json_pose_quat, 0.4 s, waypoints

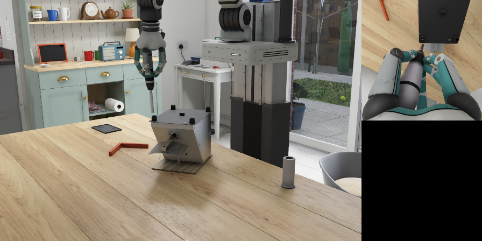R 597 183 364, -2 -9 -100, 31 95 -10, 17, tips 0 -31 149, 15 -3 145, 6 6 140, -5 9 142, -17 3 145. Base. Camera 1339 1481 571, -54 -81 -24, -83 56 -2
{"arm": {"position": [0.597, 0.183, 0.364], "rotation": [0.003, -0.157, -0.986, 0.048], "gripper": 0.017, "thumb": [0.000, -0.031, 0.149], "index": [0.015, -0.003, 0.145], "middle": [0.006, 0.006, 0.140], "ring": [-0.005, 0.009, 0.142], "little": [-0.017, 0.003, 0.145]}, "base": [0.000, 0.000, 0.000]}

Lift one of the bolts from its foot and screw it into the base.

{"arm": {"position": [0.582, 0.175, 0.357], "rotation": [-0.002, -0.157, -0.986, 0.060], "gripper": 0.003, "thumb": [-0.001, 0.003, 0.131], "index": [0.002, -0.004, 0.138], "middle": [-0.003, -0.001, 0.133], "ring": [0.004, -0.006, 0.130], "little": [0.008, -0.017, 0.132]}}
